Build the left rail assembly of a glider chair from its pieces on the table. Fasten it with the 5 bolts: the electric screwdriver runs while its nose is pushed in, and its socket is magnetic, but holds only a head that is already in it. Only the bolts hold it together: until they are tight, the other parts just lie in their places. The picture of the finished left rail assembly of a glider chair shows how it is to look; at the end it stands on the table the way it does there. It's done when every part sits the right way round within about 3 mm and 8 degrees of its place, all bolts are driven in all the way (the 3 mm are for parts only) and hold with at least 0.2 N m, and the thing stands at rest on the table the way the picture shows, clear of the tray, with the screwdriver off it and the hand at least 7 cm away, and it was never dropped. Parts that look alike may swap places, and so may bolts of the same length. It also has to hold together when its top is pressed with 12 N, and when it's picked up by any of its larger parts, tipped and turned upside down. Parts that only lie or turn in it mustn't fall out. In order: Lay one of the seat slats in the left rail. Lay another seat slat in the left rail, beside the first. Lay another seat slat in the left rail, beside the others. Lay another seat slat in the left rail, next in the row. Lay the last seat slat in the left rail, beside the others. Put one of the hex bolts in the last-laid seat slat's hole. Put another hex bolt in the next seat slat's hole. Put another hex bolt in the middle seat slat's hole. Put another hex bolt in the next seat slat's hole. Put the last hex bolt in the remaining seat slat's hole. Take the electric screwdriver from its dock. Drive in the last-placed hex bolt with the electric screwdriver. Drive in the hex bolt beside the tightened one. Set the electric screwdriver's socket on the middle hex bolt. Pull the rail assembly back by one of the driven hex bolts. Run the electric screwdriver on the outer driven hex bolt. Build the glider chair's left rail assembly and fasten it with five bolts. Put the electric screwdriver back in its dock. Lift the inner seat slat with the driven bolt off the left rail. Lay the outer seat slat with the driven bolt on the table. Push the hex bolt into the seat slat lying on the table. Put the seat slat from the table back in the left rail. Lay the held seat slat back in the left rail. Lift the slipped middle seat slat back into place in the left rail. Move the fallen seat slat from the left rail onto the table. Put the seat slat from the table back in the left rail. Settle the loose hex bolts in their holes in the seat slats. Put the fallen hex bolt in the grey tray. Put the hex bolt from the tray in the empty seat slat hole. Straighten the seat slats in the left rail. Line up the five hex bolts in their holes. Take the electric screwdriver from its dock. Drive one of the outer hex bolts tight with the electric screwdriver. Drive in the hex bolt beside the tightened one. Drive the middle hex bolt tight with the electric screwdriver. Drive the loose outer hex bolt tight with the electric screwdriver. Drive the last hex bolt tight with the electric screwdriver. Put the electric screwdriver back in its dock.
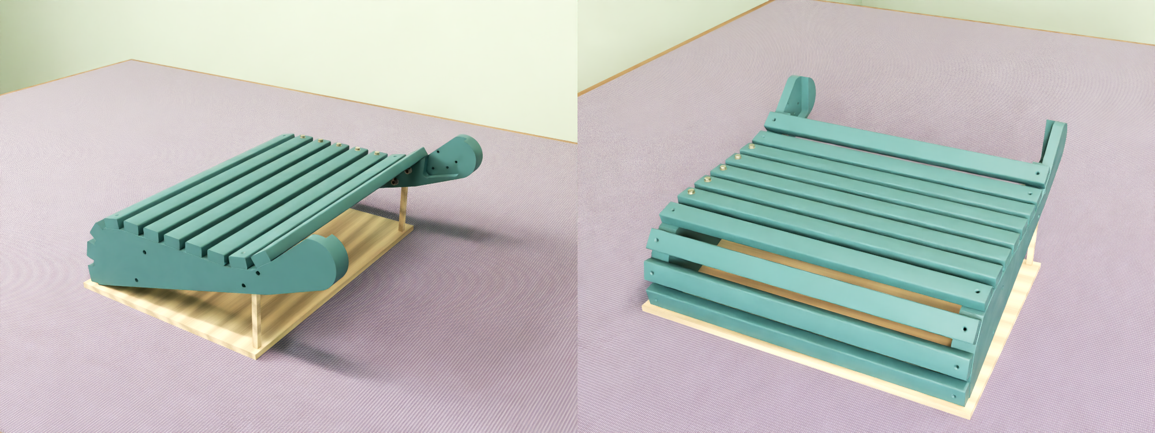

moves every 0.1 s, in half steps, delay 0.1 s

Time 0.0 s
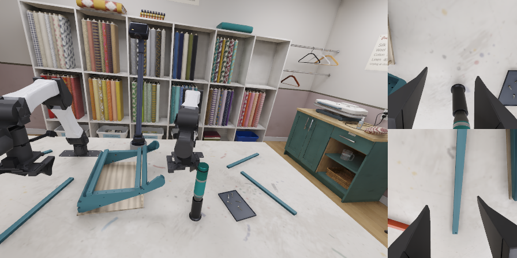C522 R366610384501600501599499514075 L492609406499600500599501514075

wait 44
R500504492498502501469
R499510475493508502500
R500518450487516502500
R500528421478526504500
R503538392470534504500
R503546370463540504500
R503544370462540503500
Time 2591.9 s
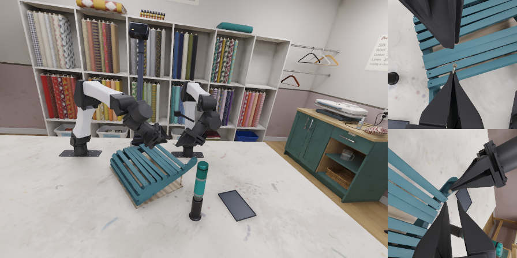C522 R477582428578559522560420503016 L484592431450581469483526595001

R543556511501502504500
R540546506
R534530499498502499500
R526518495
hold
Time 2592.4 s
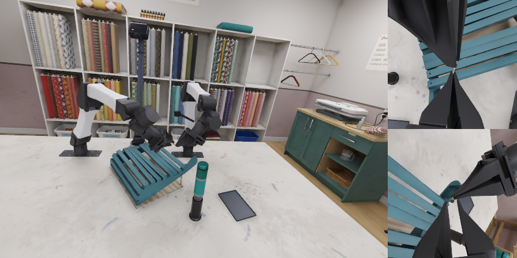C522 R481587430577559523561420503016 L484592431450581469483526595001

hold
hold
R516510496
R516510496500502500484
hold
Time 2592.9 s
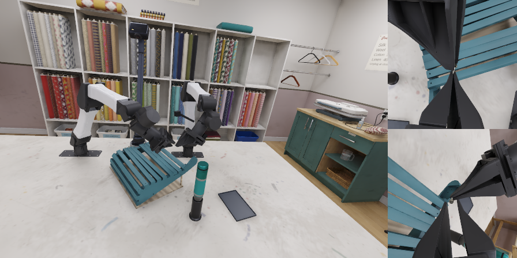C522 R482588430578559522560420503016 L484592431450581469483526595001

hold
hold
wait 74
L492498506499504504514
R514508496498502499500 L492500506497504503513
L493500504
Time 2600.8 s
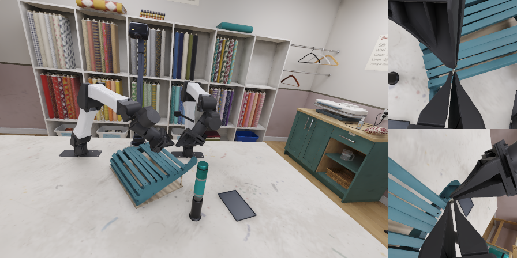C522 R482588430578559522560420503006 L484592431450581469483526595014

R514508496 L498492501498502501500
L506482500498500501500
L516468503
R511506497 L525454507
R499500510499502504500 L529446508498500501500
R482494526501502511500 L526448512
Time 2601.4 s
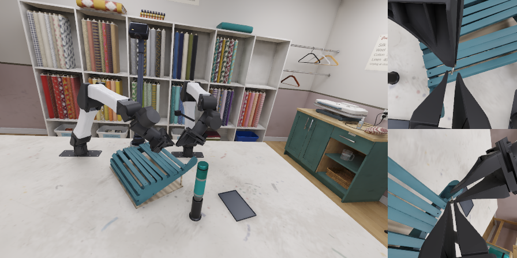C522 R482588430578559522560420503006 L485591431450581468482526595014

R461500553500502521500 L514462517
R441508581501502534500 L504474516503504505500
R414514602501500546500
R394518613498500556500
R380524609496500562500
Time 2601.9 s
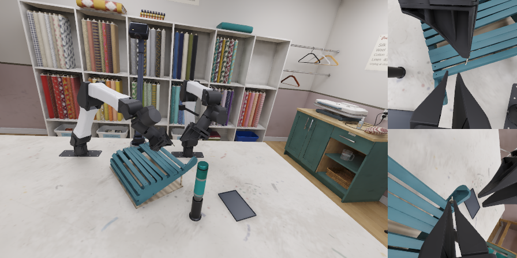C522 R479590436572565522567425503006 L489585432451581468482527595014

R366536600493500567500
R354546591492500571500
R346548584489500572500
R340544576487498571500
R338538569484496568500
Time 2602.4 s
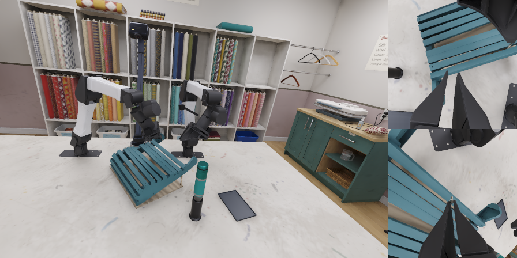C522 R463593453550584523585448508006 L488585433450581469482526595014

R345532559483494564500
R357532547484494560500
R386544533489494557500
R417554521493498552500
R445554511496500541500
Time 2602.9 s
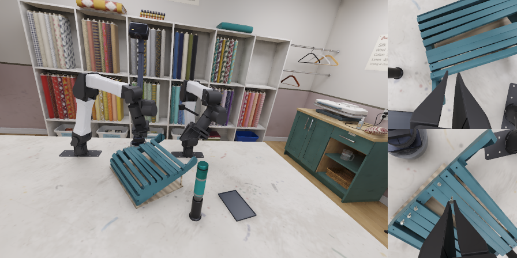C522 R442599464520596518596477514006 L488585433450581469482526595014

R465550504499500533500
hold
hold
hold
hold
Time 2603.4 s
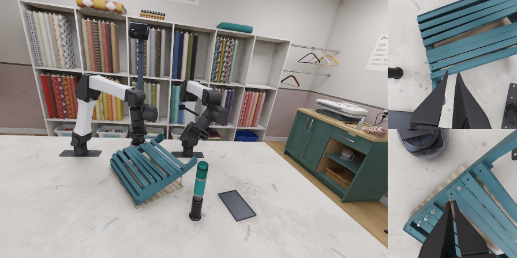C522 R436605465506598517598491515006 L488585433450581469482526595014

hold
hold
hold
hold
hold
hold
hold
hold
hold
hold
hold
hold
hold
hold
hold
hold
hold
hold
hold
L501490496
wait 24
R493506502501502504500
R499490504502504499500
R503480505502506494500
hold
R502480507
R502480507502504494500
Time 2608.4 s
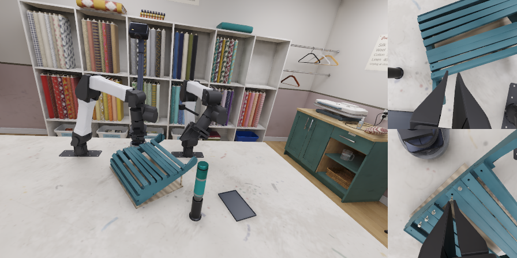C522 R436605464505598518599492514006 L488585433450581469482526595014

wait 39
R501488504
R503504503501500502500
R504520499502500507500
R504528499503500511500
R504534499
R504536499504500514500
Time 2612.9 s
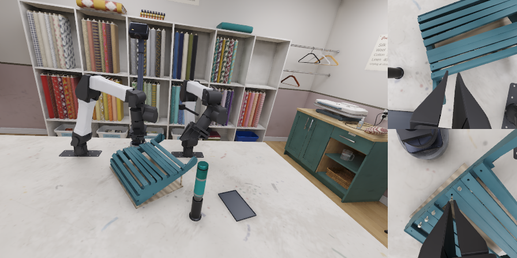C522 R436605465505598518599493514006 L488585433450581469482526595014

R504530499
R504524499502500509500
R504520499502500507500
R504518499
hold
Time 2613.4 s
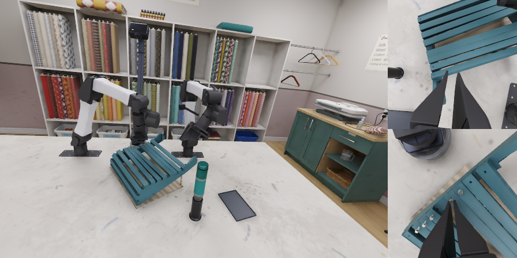C522 R436610464499598519599498514006 L488585433450581469482526595014

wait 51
R500504494500496500500
R495502488496490499500
R492500483497486497500
R491500481495482496500
R490500478495478494500
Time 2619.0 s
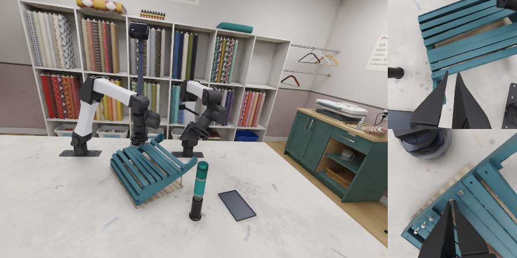C522 R436610464499598519599498515006 L488585433450581468482526595014

R490500478495478494500
hold
R494500484497486497500
hold
R498500487
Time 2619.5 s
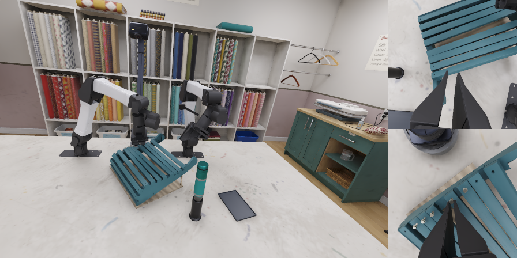C522 R435610463499598519597496524006 L488585433450581468482526595014

hold
hold
hold
hold
hold
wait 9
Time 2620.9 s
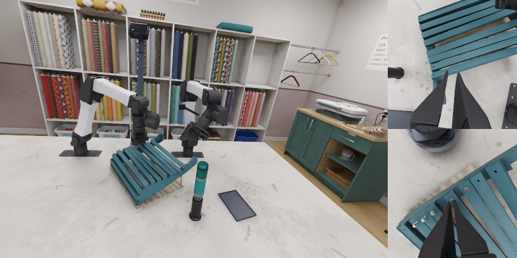C522 R435610462499598519596496526006 L488585433450581468482526595014

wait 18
R501496490496498499500
R498490491495494496500
R497488491493490494500
R495488490493486494500
R495488488492484493500
R493488488492482493500
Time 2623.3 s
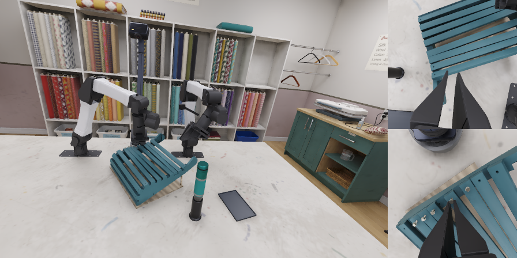C522 R434610462499598518596496528006 L488585433450581468482526595014

hold
R495488490493488494500
hold
hold
hold
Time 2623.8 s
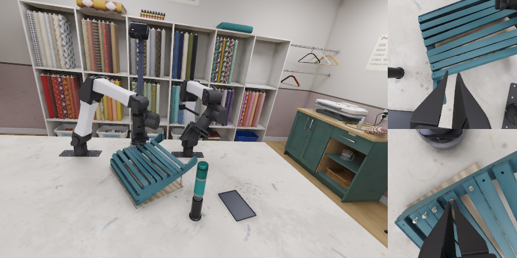C522 R434610461499599517594496534006 L488585433450581468482526595014

R500486494495496494500
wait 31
R504490501499502496500
R507494506505504497500
R508494509507506498500
hold
hold
R507496506504504499500
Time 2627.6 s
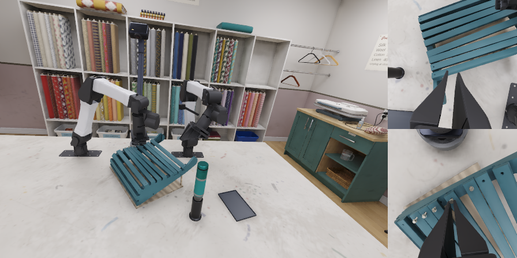C522 R434610462499598518594495534006 L489585433450581468482526595014

R507496506
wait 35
R505502504502502501500
R504512501501500504500
R504516501
R504520501502500507500
hold
R502518499502500507514
R502514499501500504506
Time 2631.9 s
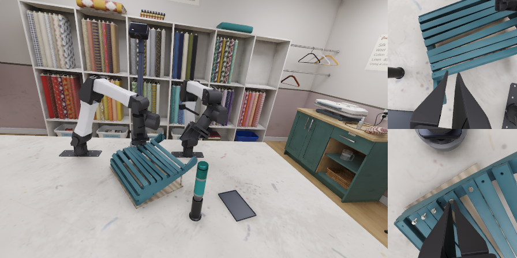C522 R434611462498598518594496534006 L489584433450581468482526595014

hold
hold
hold
R502494499499500498500
R502474499497500489500
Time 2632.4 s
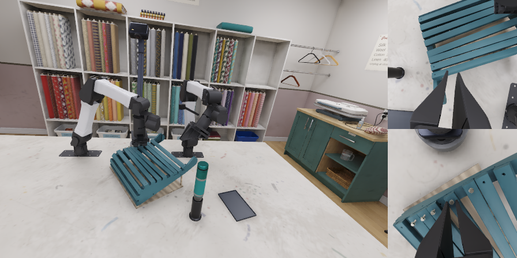C522 R434612462497598519594497534012 L489584433450581468482526595014

R502458501494500484500
R502444501494500479500
R500434500493500475500
R498430499493500475500
R498442499494500479500
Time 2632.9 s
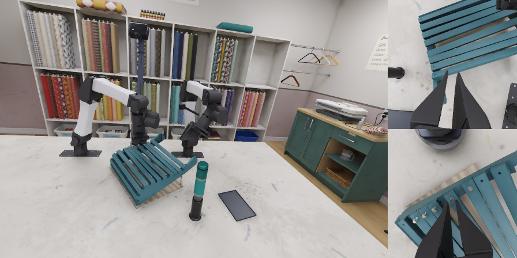C522 R434608462501598517594493534012 L489584433450581468482526595014

hold
hold
hold
hold
hold
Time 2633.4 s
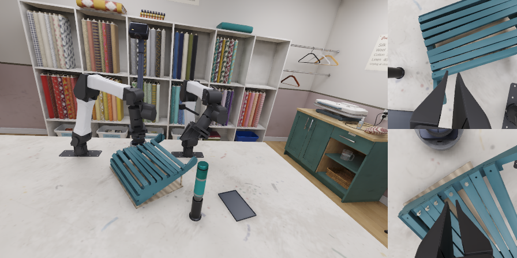C522 R434603462508598515593487534012 L489584433450581468482526595014

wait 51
R500486500497500495512
R502496499495496496500 L497500497504502499500
R507510496492488498500 L493510496509504497500
R513524491486478498500 L485522494519508491500
R517536486478468496500 L478534489527510487500
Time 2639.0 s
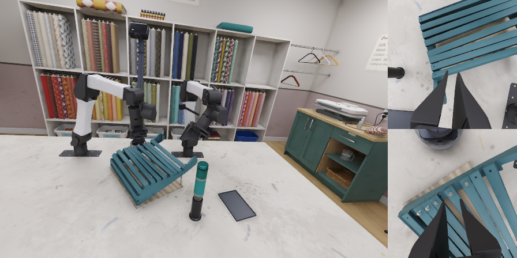C522 R434603462508598515593487534024 L488585433450581469483526595014

R523542480473460494500 L473544486533514480500
R528548475469454493500 L471550485536514475500
R530546469465452492500 L472554483538514471500
R530544467465450492500 L474556482537514467500
R528538469467456492500 L480550484530512469500
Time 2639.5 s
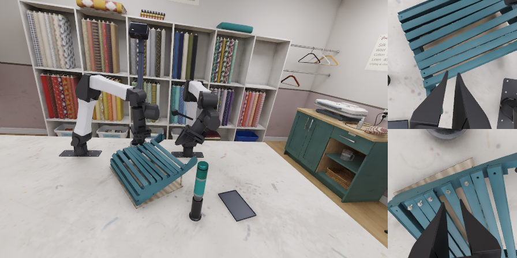C522 R436606461510599506586488550024 L482591432453587487494511599014

R522534473472462496500 L486540485523508471500
R516530480478472498500 L493528490
R511526484 L500516492509500484500
hold
hold
